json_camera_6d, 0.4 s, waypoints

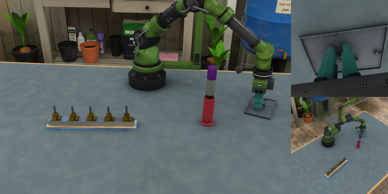R 439 30 1253, 6 88 48, 43 -46 78, 15. Camera 668, -1 -87 -50
{"arm": {"position": [0.439, 0.030, 1.253], "rotation": [-0.900, -0.162, 0.405, 0.432, -0.456, 0.778], "gripper": 0.015}}

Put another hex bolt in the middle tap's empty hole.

{"arm": {"position": [0.439, 0.029, 1.253], "rotation": [-0.901, -0.161, 0.403, 0.430, -0.456, 0.779], "gripper": 0.000}}
